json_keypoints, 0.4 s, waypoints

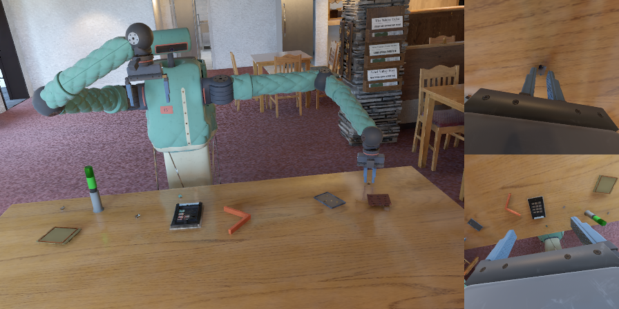R 751 -6 529, 0 0 -100, 0 -100 0, 110. L 534 870 24, 0 0 -100, 38 92 0, 22. Base. Camera 2022 223 828, -92 2 -38, 6 100 -8
{"right": {"points": [751.0, -5.9, 648.9, 751.0, 59.1, 528.9, 751.0, -70.9, 528.9]}, "left": {"points": [533.1, 870.3, 143.9, 541.7, 889.5, 23.9, 525.8, 851.0, 23.9]}, "base": [0.0, 0.0, 0.000]}

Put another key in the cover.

{"right": {"points": [751.8, -5.9, 648.4, 751.8, 59.0, 528.3, 751.7, -71.0, 528.4]}, "left": {"points": [530.3, 871.7, 137.4, 538.7, 890.8, 17.4, 522.8, 852.3, 17.4]}}
